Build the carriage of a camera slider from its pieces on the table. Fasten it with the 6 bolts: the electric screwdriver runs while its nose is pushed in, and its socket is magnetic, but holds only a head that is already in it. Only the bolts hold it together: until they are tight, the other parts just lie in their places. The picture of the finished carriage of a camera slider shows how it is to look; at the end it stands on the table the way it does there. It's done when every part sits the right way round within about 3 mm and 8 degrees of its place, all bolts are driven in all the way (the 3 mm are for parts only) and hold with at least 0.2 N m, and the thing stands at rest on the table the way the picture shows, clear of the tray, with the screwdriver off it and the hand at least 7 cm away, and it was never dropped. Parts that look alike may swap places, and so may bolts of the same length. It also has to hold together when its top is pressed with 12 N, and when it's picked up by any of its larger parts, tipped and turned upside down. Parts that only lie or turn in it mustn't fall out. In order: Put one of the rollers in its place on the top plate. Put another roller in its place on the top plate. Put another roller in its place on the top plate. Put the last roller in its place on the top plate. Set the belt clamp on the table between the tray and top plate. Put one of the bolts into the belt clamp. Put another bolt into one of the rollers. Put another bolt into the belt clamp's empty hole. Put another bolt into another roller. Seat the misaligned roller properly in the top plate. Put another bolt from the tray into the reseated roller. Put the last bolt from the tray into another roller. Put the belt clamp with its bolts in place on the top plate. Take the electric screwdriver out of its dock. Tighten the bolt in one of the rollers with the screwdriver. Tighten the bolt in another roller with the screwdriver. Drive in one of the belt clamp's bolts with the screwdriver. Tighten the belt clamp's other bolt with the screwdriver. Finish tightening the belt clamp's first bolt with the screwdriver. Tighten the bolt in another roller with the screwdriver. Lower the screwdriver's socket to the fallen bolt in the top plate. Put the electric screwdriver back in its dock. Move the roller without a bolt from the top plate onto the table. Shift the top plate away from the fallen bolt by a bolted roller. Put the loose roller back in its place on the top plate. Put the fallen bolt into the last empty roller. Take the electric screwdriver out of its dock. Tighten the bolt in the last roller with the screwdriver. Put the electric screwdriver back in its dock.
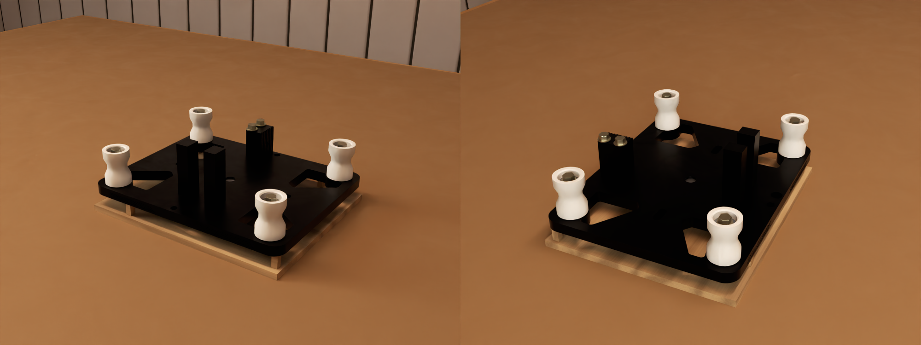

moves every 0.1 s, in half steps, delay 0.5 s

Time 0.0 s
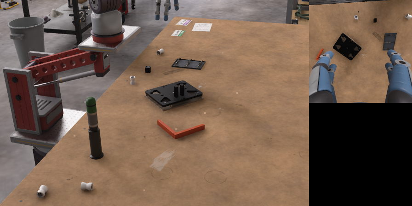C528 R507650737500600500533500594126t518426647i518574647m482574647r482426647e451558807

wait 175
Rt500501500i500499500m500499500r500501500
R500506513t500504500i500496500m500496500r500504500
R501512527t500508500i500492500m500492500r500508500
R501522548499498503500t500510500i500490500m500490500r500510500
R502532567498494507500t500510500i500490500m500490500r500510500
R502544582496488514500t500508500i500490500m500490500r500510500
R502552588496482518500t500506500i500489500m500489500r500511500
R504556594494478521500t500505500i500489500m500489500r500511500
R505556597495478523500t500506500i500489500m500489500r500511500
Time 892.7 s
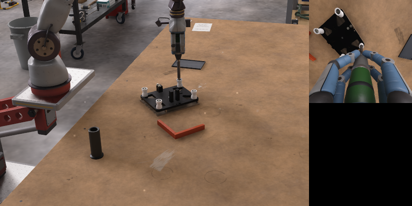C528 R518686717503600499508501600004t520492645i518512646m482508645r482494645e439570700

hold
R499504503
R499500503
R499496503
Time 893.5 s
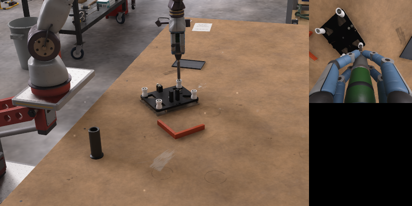C528 R518685717503600497508502600003t520492645i518512646m482507645r482494645e439570701

hold
hold
hold
hold
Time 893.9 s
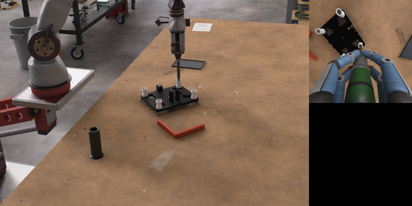C528 R518685717502600498508502600003t520492645i518512646m482507645r482494645e439570701

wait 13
R501502502
R499506503
R499510503
R498510501
R500508500
hold
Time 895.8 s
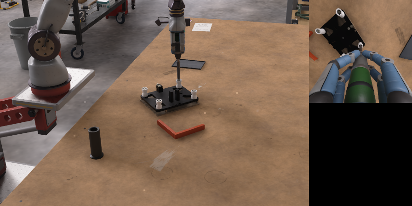C528 R518685717502600498508502600003t520492645i518512646m482507645r482494645e439570701

hold
hold
hold
hold
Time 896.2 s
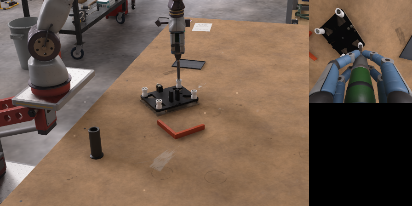C528 R517686717503600497508502600003t520492645i518511646m482507645r482494645e439570701

hold
Ri500466479
hold
hold
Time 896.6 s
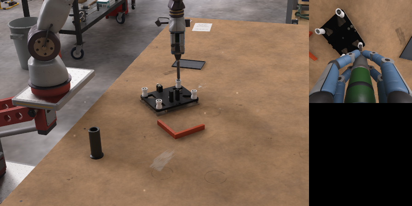C528 R517686717502600497508503600003t521492645i518511646m482507645r482494645e440570701

hold
hold
hold
hold
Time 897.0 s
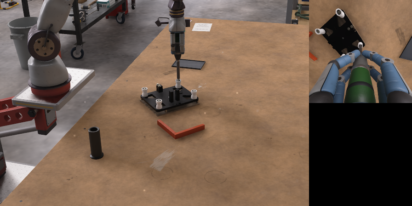C528 R517686717502600497508503600003t521492645i518511646m482507645r482494645e440570701

hold
Rm500471480
hold
hold
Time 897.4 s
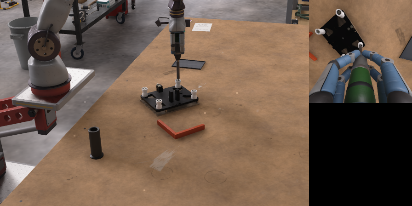C528 R517686717502600497508502600002t521493645i518511645m482507645r482494645e440570701

hold
hold
hold
hold
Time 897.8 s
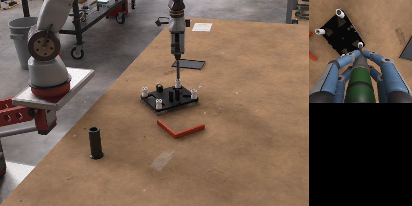C528 R517686717502600497508502600002t521493645i518511645m482507645r482494645e440570701

R500500500
R500496500
R501496502
hold
